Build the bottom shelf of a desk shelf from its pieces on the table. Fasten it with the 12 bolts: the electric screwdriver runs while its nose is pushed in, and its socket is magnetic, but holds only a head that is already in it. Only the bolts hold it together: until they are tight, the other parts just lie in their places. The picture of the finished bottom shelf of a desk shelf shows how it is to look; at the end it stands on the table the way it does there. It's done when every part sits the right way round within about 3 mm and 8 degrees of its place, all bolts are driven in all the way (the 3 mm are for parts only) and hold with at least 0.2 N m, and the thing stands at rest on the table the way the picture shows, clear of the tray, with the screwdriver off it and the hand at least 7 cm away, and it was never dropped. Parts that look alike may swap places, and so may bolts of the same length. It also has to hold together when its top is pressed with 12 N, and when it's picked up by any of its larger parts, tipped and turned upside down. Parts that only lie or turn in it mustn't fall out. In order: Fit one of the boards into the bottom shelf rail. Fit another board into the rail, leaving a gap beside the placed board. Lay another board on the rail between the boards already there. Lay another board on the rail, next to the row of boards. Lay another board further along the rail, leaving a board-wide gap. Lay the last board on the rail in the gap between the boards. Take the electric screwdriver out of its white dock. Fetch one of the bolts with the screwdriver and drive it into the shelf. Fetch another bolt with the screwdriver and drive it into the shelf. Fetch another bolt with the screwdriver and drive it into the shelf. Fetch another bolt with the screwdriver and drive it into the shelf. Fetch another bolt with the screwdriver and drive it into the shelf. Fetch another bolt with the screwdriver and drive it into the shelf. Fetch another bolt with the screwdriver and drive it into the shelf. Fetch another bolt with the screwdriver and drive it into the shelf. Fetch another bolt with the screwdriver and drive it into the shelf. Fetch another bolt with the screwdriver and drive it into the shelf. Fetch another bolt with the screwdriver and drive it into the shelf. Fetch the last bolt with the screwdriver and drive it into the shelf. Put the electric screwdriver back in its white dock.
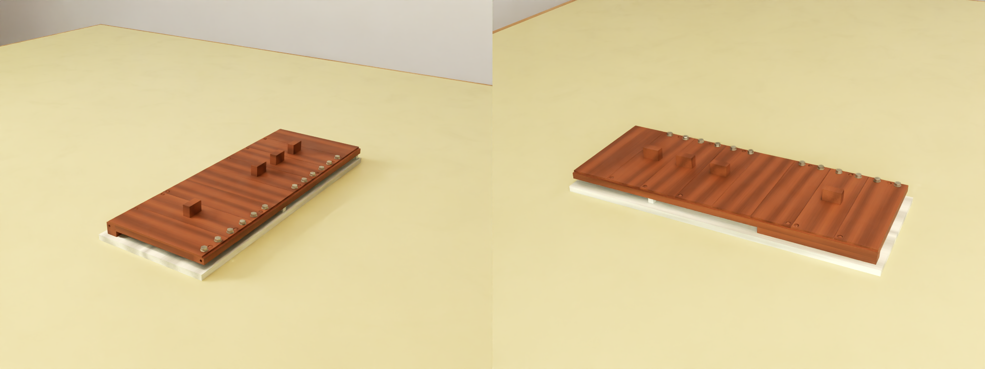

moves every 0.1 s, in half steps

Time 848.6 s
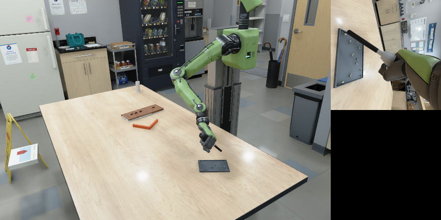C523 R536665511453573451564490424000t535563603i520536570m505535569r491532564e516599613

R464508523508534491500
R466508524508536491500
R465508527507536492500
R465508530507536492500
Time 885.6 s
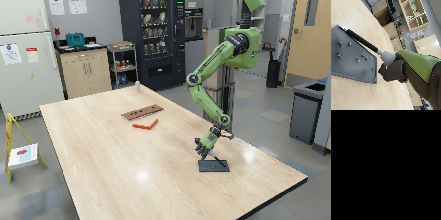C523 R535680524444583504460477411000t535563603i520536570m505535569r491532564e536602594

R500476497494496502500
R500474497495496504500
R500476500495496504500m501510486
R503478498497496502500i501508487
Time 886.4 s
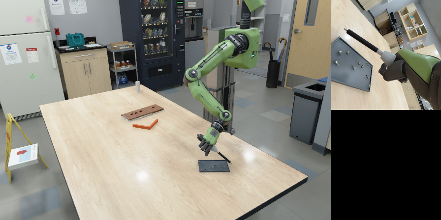C523 R538673521443582495472475407000t535563603i520536570m506535569r491532564e533595591

R555500473512464496500
R554498475510464497500m500510487
R552498479510464497500i501508486
R551500481509464498500
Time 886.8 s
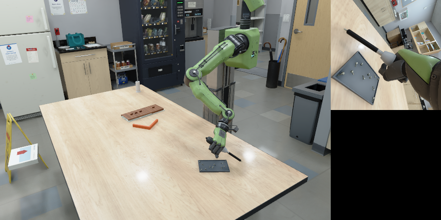C523 R549673515446583488496483402000t535563603i520536570m506535569r491532564e534594589

R551498481510464500500
R551496484508464501500
R550496486506462501500
R547496486506462501500m499510486
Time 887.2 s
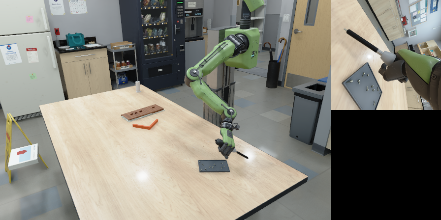C523 R561673510450584478526490404000t535563603i520536570m506535569r491532564e534593588

R546494487504462502500
R547494489502464503500
R547494492502462503500
R545496493501462502500
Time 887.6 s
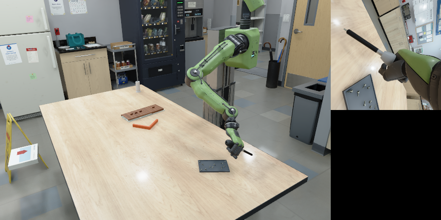C523 R571672507455583467551494414000t535563603i520536570m505535569r491532564e535593587

R544494491500462503500
R544492494498464504500m500510487
R545490496497464502500
R544490498497462502500
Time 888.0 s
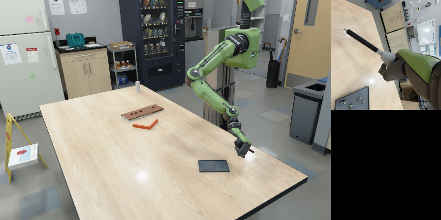C523 R580671505463581455572495431000t535563603i520536570m505535569r491532564e535593587

R543490500494462502500
R542490498492464503500
R540488499491464502500
R540488502490464503500i501508487m501510487
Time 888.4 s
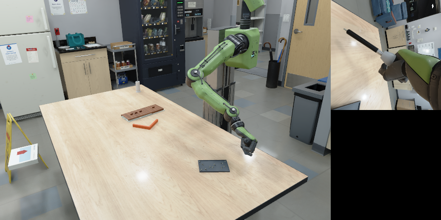C523 R589669504475577442588494453000t535563603i520536570m505535569r491532564e536594587

R540486502490464503500
R540484502488466501500
R538482503486466501500r498511490
R538482506486466501500
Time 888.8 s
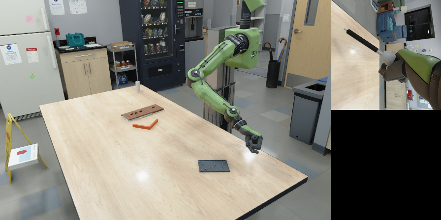C523 R598666503489571430597493478000t535563603i520536570m506535569r491532564e536595587

R538482506484466502500
R538480506483466501500
R538478506482468499500
R535476509482468499500m500510487r499512490
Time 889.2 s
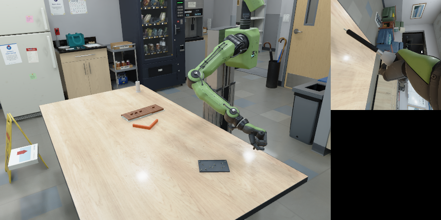C523 R607661504507561421600493503000t535563603i520536570m506535569r490532564e537596587

R534476511479470499500
R531476511479470499500
R531474511478472497500
R531474511478472497500
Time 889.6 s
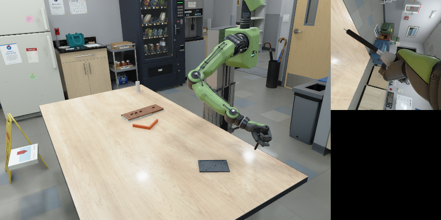C523 R615656506525547416597494526000t535563603i520536570m506535569r491532563e538597587

R530472512475472497500i502508487
R528470514474474495500
R527468515472476494500
R527468515472476494500
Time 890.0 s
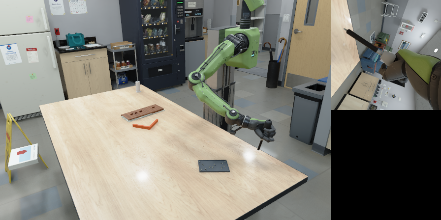C523 R621649508543529414590498544000t535563603i520536570m506535569r491532563e539599588

R525466516473476491500m499510487r499512490
R524466514473478491500
R518470514477484493500i501508487
R513478513484490495500
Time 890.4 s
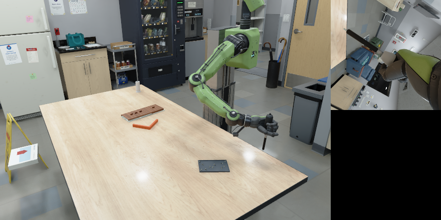C523 R626643511556511418583503556000t535563603i520536570m505535569r491532563e540601588

R506488508492494499500
R502494503m500510487
hold
hold
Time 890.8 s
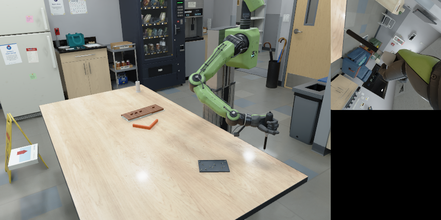C523 R628640513559506419580505559000t535563603i520536570m505535569r491532563e540601588

hold
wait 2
R500500500 B500500498
R496502498 B500500493
R489504493 B500500487
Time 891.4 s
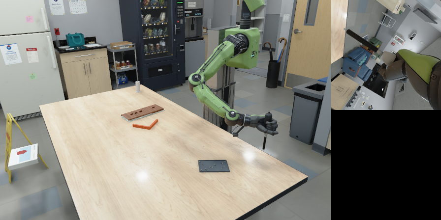C523 R626641512558506419581505559000t535563603i520536570m505535569r491532563e539601588

R483508491501502502500m501510487 B500500481
R480510490 B500500475
R477510490 B500500469
R477508490503502500500 B500500463
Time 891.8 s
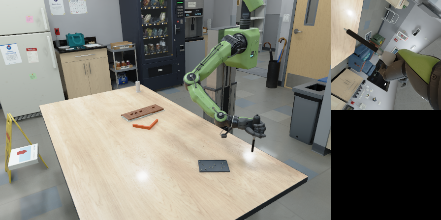C523 R608643510550507414586505551000t535563603i520536570m506535569r491532563e533601594

R475508491 B500500458
R475508491m500510487 B500500454
R475508494500502500500 B500500449
R476508496 B500500444
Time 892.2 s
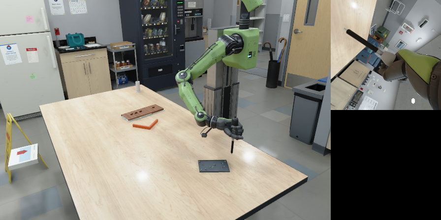C523 R579645511537507407593504537000t535563603i520536570m506535569r491532563e523602605

R478508497 B500500439
R476508498501502502500 B500500435
R477508500 B500500431
R478506502 B500500427
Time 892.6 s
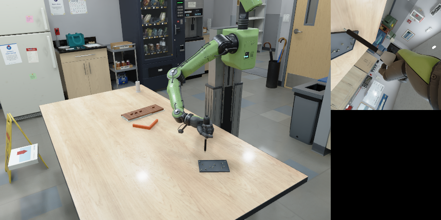C523 R543647522517507402598505518000t535563603i520536570m506535569r491532563e512602624

R480504503500502500500r500512490 B500500424
R481504502m499510487 B500500421
R484504505 B500500419
R486504505 B500500416
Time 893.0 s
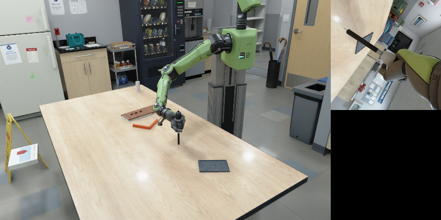C523 R505648544493507400600505494000t535563603i520536570m505535569r491532563e503602648

R486502505 B500500414
R489502506m500510487r499512491 B500500412
R491502505 B500500412
R495502504 B500500411
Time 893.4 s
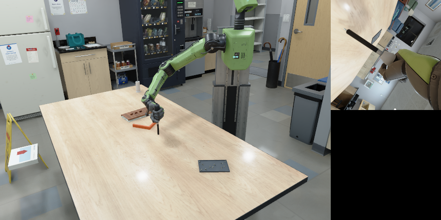C523 R473649578468507406595505468000t535563603i520536570m505535569r491532564e499602678

R498500501r498512490 B500500411
R498500501 B500500410
B500500411
B500500412
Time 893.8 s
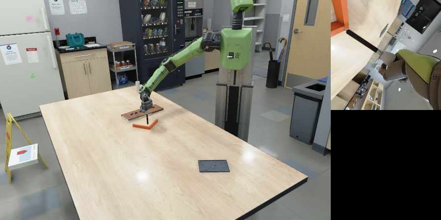C523 R454649613447507415585505448000t535563603i520536570m505535569r491532563e503602708

R503498498 B500500414
R505496494 B500500415
R505496491 B500500417
R505496491r499512491 B500500420
